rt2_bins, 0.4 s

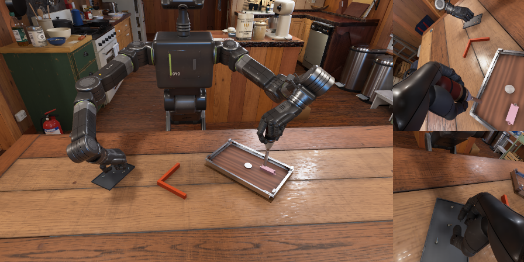R 492 -291 34, -16 -17 -97, -71 70 -1, 4, tips 18 33 106, 18 61 108, 7 43 74, -10 41 66, -21 39 60. L 576 281 223, 0 0 -100, -17 98 0, 28, tips 14 -25 124, 23 -67 126, 5 -67 125, -10 -43 56, -22 -42 51. Base. Camera 1194 1 658, -84 5 -54, 5 100 0

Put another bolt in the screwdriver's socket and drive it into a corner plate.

0 128 128 128 128 128 128 246 128 128 128 128 128 128 128 128 128 128 128 128 128 128 128 128 128 128 128 128 128 222 128 128 128 128 128 128 129 128 127 128 128 128 128 128 128 128 128 128
